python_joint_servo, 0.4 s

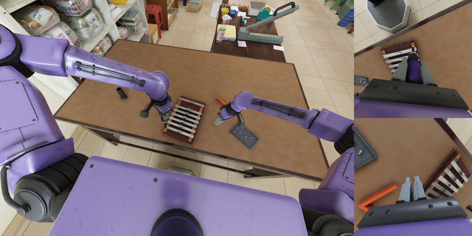R joints 91 47 63 98 -57 -67 24, 473 -165 71, -11 28 -95, -58 76 29, 10. L joints 129 38 47 126 -54 -71 56, 391 133 198, 1 -1 -100, 59 81 0, 31. Torso joints 769. Base. Camera 115 12 706, 47 9 -88, 19 -98 0
right.servo_j([1.596, 0.822, 1.100, 1.719, -0.990, -1.163, 0.421])
right.gripper.move(0.010)
left.servo_j([2.256, 0.669, 0.827, 2.203, -0.934, -1.241, 0.971])
left.gripper.move(0.031)
torso.move(0.769)
base.move(0.000, 0.000, 0.000)

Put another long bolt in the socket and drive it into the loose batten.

right.servo_j([1.511, 0.973, 1.203, 1.690, -0.964, -1.335, -0.418])
left.servo_j([2.257, 0.669, 0.827, 2.203, -0.934, -1.242, 0.971])
left.gripper.move(0.021)
